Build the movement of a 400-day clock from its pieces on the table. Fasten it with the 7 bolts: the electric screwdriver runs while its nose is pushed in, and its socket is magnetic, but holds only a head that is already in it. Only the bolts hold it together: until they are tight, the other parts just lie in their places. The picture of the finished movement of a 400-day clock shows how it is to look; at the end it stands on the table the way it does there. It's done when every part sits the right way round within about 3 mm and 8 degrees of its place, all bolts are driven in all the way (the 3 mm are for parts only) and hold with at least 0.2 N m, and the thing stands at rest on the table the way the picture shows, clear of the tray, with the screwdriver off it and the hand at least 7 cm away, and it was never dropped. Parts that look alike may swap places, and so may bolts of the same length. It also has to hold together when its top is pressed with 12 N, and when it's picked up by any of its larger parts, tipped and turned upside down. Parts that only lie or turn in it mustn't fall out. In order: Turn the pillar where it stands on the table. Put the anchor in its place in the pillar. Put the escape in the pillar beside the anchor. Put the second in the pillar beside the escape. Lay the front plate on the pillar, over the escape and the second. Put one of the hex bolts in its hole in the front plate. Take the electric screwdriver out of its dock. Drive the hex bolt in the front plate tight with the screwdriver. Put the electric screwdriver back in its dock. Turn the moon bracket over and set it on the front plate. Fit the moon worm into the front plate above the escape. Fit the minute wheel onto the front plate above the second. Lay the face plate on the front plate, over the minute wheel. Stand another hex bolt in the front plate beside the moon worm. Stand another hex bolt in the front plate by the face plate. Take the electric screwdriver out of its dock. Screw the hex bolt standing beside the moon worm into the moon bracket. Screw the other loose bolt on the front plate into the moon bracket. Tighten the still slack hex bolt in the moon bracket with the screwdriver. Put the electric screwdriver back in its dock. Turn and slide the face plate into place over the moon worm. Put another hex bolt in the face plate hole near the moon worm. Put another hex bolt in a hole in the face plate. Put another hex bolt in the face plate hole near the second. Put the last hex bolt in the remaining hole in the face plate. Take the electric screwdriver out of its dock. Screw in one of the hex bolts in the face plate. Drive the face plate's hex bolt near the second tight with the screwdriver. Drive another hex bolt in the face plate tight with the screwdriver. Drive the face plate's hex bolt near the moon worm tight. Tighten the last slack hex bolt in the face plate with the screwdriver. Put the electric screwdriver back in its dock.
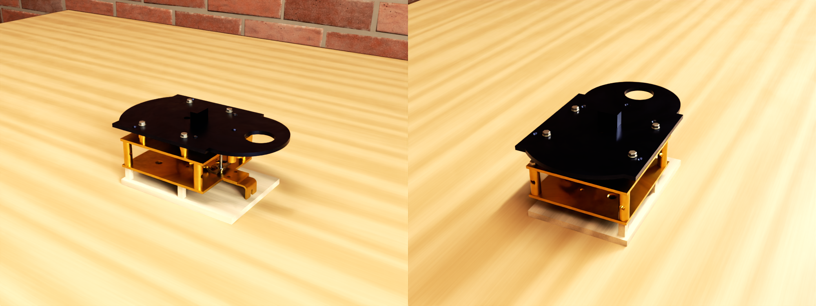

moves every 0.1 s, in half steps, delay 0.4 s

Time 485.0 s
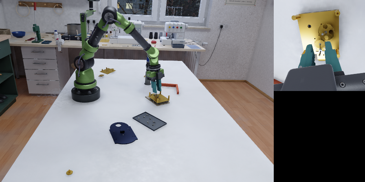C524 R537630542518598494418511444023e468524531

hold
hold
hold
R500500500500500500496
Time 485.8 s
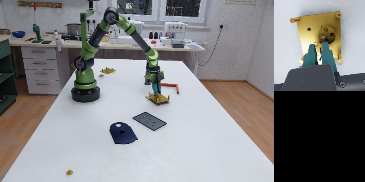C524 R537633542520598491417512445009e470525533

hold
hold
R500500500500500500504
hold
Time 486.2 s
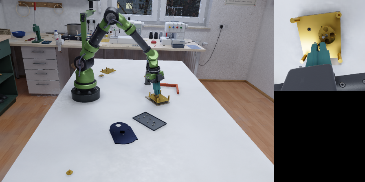C524 R537633542520598491417512445003e470525533

hold
hold
hold
hold
hold
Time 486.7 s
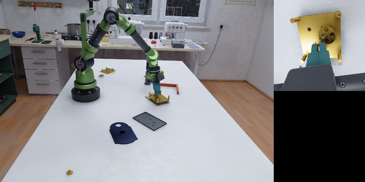C524 R537633542520598491417512445003e470525533

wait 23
R500500500502500501500
R501500498504500505500
R501500498506500509500
R501500498507500510500
R503500500508500513500
R503502500508502513500
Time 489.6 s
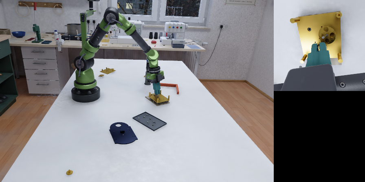C524 R538633542518598493417511445003e471525532

R503502500509502511500
R501502498507500507500
R501500498504502505500
R500500500500504503500
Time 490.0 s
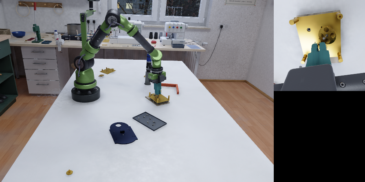C524 R538633542509600498416507446003e474528529

hold
hold
hold
hold
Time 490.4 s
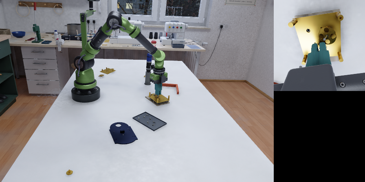C524 R538633541505600501415505448003e475529527

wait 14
R500500500500500497500
R497500500499500492500
R497500500499500487500
R497500500498500486500
R498500499497500483500
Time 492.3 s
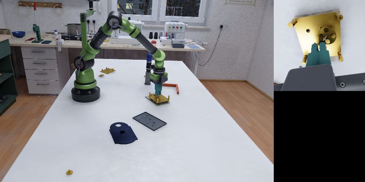C524 R538633541506600501415505448003e475529527

R498502499498500486500
R498502499498500489500
hold
R500502500500500497500
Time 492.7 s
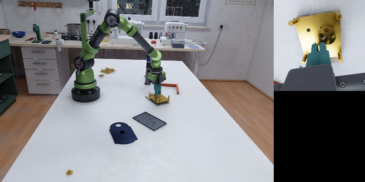C524 R538633541517599500416514448003e471526529

hold
hold
hold
hold
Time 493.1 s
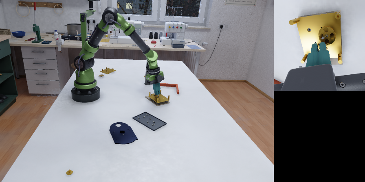C524 R537633541522598499417518448003e469525530

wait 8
R500502500500500500514
R500502500500500500504
hold
hold
hold
hold
R500498500500500500506
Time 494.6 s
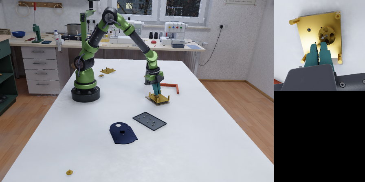C524 R537634541522597499417518448005e469525530

hold
R500500500
hold
hold
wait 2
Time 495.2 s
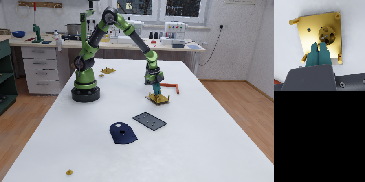C524 R537633541522597499417518448005e469524530

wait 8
R500498500500500500507
R497492500
R496484499500500500513
R496482499
R496484499
hold
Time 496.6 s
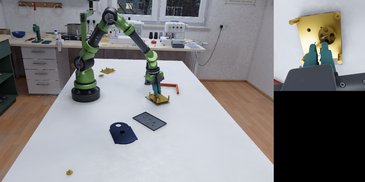C524 R537633541522597499417518448011e469524530

R500498500
hold
hold
hold
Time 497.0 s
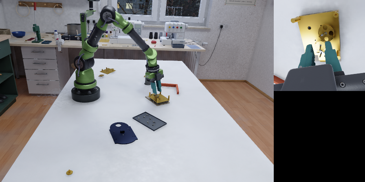C524 R536630541522597499417518448024e466523530

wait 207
R495498504500496500505
R487494508500492500500
R471488516500484500500
R453482528500474503500e461482499
R439476537500462503511
R428472544500452503500
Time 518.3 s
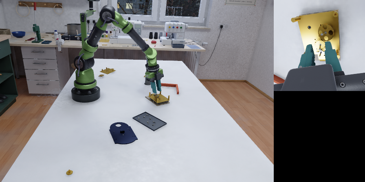C524 R536629542522597499418518446024e465522530

R429474547499444504505
R436478547499440504500
R445482549499438504504
R455488552499436504500
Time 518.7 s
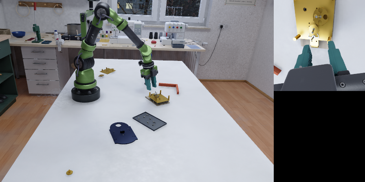C524 R525625548521598504432518429035e454517532

R467492553499436504504
R474494550498436503500
R479494549498436503504
R484496550498436503500
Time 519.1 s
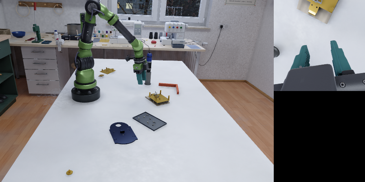C524 R512620559515598511470515406044e445514536

R485498548498436503504
R484500550496436502500
R484500550496438502504
R485500548497438500500
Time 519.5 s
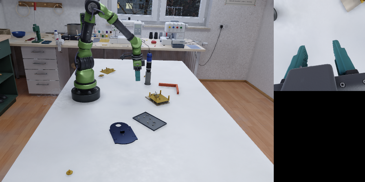C524 R506619569506599515517513402052e448515535

R483500547497436500503
R480500548497436500500
R479500546497438500504
R477500545496438499500
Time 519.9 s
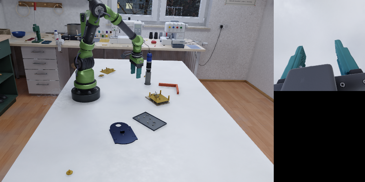C524 R503619580497599512560511421060e456518533

R474500546497436498503
R474500546498436499500
R474500543498438499504
R471500543497438498500
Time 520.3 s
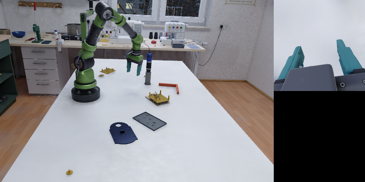C524 R499619590492599507590510458067e464521535

R469500542498438496503e525514523
R468500541498438496500
R468500541500436497504
R466500540500436497500
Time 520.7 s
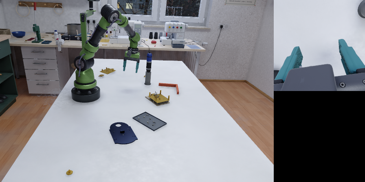C524 R493619600492600501600508505074e470523540

R465500539500438497503
R463500537500438497500
R463500537501436496504
R462500539501436496500
